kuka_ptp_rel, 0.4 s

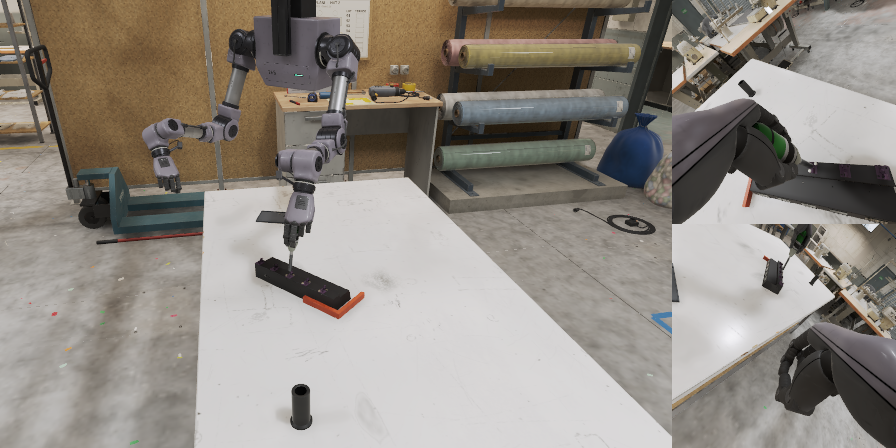R joints 13 8 95 40 -88 -55, 499 -230 143, -1 0 -100, 50 87 -1, 0, tips 16 41 108, 21 50 109, 5 44 70, -11 41 62, -27 38 56. L joints 33 11 67 6 -70 20, 639 376 184, -7 -15 -99, -92 -37 12, 28, tips 14 -25 124, 22 -68 125, 5 -68 125, -12 -43 56, -28 -40 51. Torso joints 563. Base. Camera 1629 1040 831, -79 -42 -45, -47 88 2

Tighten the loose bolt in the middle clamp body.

R: GRIP(0.4)
L: PTP_REL {A1 0.01, A2 -3.69, A3 -1.30, A4 -7.99, A5 1.88, A6 0.52}
L: GRIP(12.5)
